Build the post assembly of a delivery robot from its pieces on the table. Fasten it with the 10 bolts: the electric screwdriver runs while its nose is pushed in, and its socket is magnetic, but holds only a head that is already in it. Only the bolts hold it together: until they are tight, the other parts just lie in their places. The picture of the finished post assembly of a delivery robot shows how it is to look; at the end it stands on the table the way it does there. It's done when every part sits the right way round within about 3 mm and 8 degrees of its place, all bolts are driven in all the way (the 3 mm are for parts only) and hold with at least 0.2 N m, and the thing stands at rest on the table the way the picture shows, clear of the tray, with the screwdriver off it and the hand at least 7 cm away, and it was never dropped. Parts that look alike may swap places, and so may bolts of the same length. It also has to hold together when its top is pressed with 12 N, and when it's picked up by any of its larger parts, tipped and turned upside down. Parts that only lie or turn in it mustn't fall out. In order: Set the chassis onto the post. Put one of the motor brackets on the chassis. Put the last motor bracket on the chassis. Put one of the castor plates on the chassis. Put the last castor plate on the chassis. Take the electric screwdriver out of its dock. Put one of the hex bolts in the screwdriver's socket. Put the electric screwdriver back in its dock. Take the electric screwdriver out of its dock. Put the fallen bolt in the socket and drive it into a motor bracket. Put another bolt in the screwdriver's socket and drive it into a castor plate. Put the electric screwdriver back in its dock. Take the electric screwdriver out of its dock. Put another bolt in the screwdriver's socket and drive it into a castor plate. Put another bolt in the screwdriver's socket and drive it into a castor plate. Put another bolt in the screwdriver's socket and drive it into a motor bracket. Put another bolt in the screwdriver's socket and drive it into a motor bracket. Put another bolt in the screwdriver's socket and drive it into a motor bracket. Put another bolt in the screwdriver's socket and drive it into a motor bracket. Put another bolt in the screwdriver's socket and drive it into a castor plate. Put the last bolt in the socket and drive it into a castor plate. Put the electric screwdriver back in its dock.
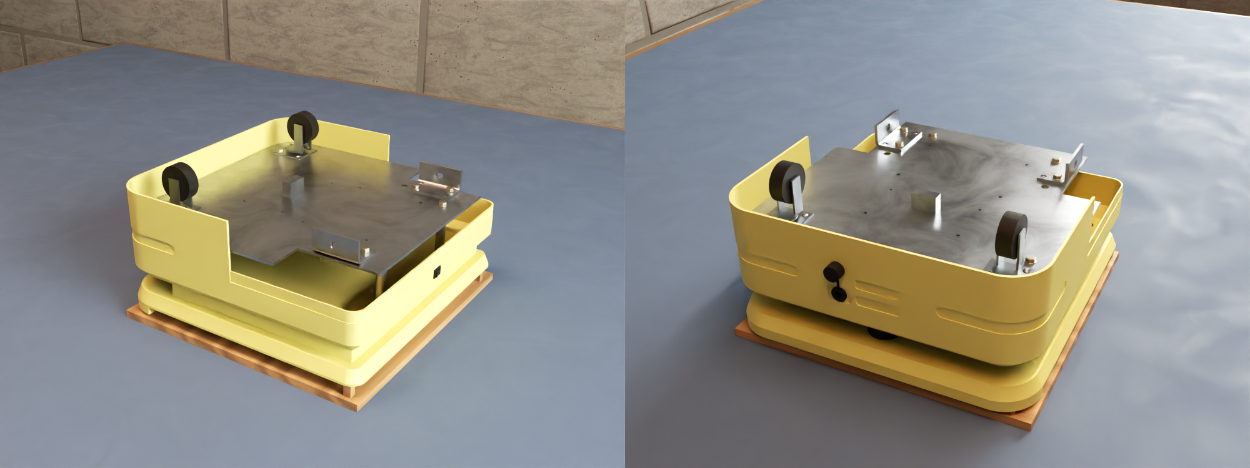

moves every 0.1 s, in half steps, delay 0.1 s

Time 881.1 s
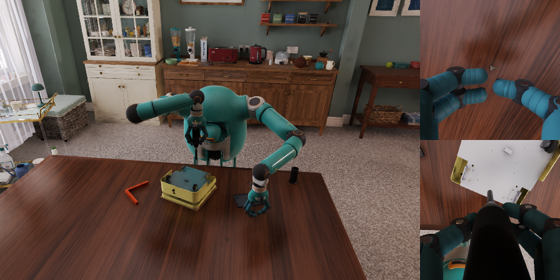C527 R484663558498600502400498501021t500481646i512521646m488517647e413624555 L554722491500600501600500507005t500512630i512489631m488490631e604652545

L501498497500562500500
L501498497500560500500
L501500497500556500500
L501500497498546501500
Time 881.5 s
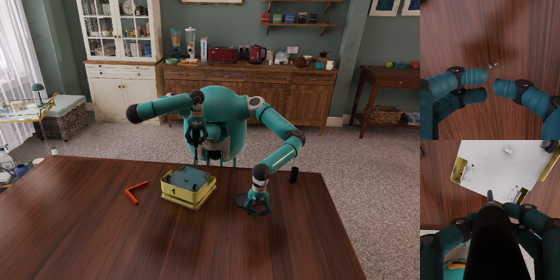C527 R484663558498600502400498501021t500481646i512521646m488517647e413624555 L554721491500600501594500467005t500512630i512489631m488490631e604652544

L502500499498530501500
L502500499500514500500
L500500500
hold
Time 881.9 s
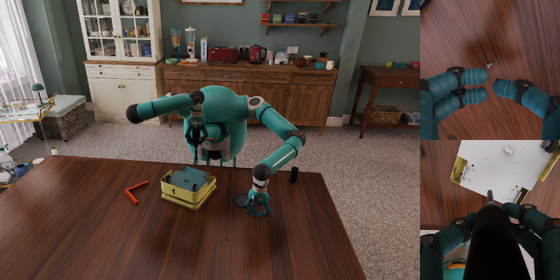C527 R484663558498600502400498501021t500481646i512521646m488517647e413624555 L554721490500600501586500449005t500512630i512489631m488490631e604652545

L500500500500500500500
Rm500479491
hold
Ri500472487
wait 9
L500498500500496500500
L501500502500486500500
L501500502500470500500
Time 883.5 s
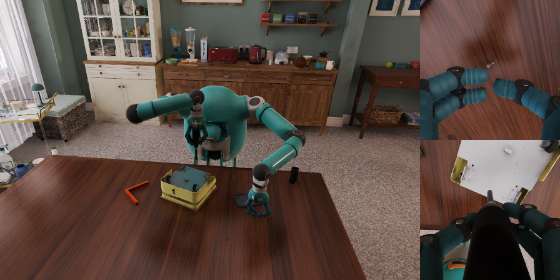C527 R484663558498600502400498501021t500480646i512521646m488517647e413624555 L554721490500600501587500450005t500512630i512489631m488490631e604652544

L501500502500454500500e502496499
L501500502500442500500
L501500502500438500500
L501500502500436500500
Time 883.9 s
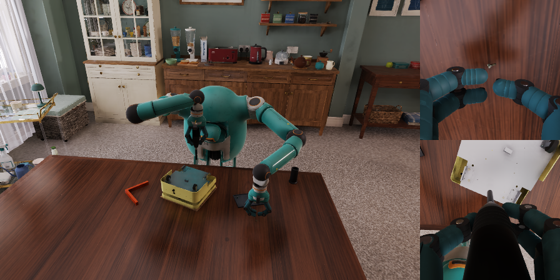C527 R484663558498600502400498501021t500480646i512521646m488517647e413624555 L554721491500600501598500481005t500512630i512489631m488490631e604652545

L501500502500436500500
L501500502500438500500
L499498503500436500500
L499500503500436500500e500498500
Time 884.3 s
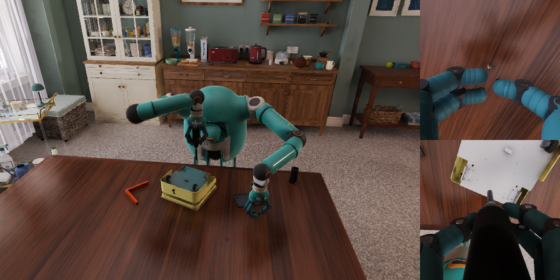C527 R484663558498600502400498501021t500480646i512521646m488517647e413624555 L555721491500600500596500529005t500512630i512489631m488490631e605653545

L501500502500438500500
L503498501500438500500
L502500504500436500500
L502500504500436500500
